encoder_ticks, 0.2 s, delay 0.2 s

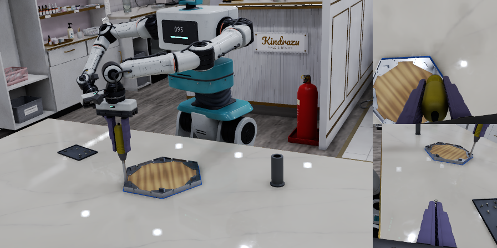R joints 59 82 -99 100 -22 47 -115, 363 -252 83, 15 85 -51, 99 -17 0, 2. L joints 84 16 -85 47 84 -88 -126, 620 170 141, 0 0 -100, 38 -92 0, 34. Torso joints 375. Base. Camera 1464 1359 721, -66 -68 -34, -70 71 -7
2715,2978,924,3185,1796,2583,738,2,3006,2229,1077,2584,3001,1044,610,34,375,0,0,2048

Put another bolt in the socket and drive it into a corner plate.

2722,2985,926,3193,1790,2585,749,0,3021,2228,1054,2585,3024,1047,195,24,369,0,0,2048
